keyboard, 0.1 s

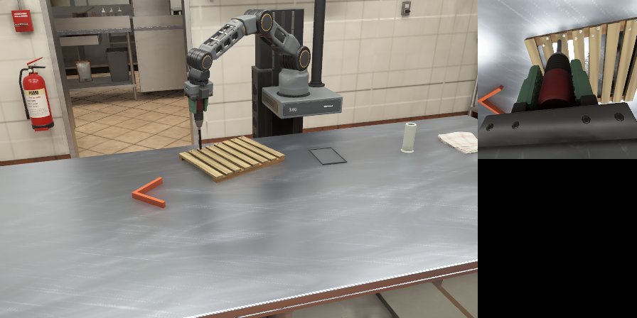R -165 446 1534, -10 99 12, 81 1 58, 35. Base. Camera 638, -1 40 92, 100 2 0

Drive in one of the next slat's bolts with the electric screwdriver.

> x9
